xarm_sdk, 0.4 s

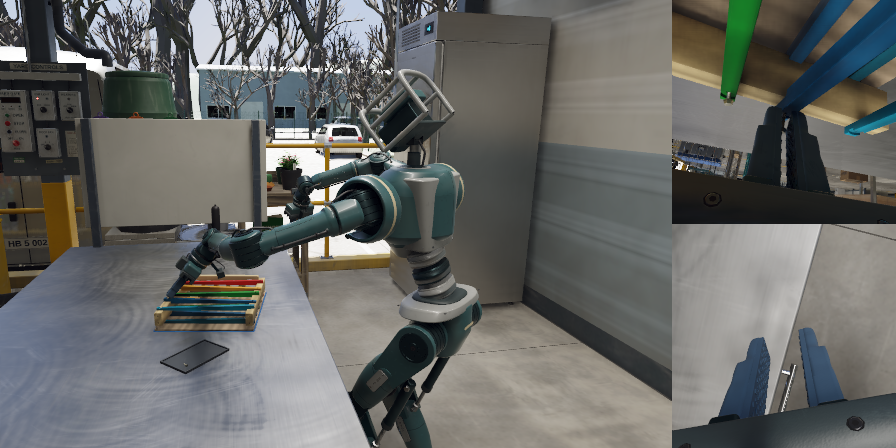R 637 -156 917, 36 -10 -93, -22 -97 1, 24. L 591 455 841, 42 49 -76, -76 65 0, 6. Base. Camera -654 1276 1387, 59 -78 -22, -80 -60 1
right.set_servo_cartesian([636.9, -156.2, 917.2, 179.2, -22.1, -12.7])
right.set_gripper_position(186)
left.set_servo_cartesian([591.0, 455.1, 840.6, -180.0, 40.4, -130.4])
left.set_gripper_position(47)
base.move(0.0, 0.0, 0.0)

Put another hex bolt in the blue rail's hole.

right.set_servo_cartesian([637.1, -156.2, 917.0, 179.2, -22.0, -12.7])
left.set_servo_cartesian([592.2, 454.3, 840.7, -179.8, 40.3, -130.4])
left.set_gripper_position(25)
base.move(0.1, 0.1, 0.0)
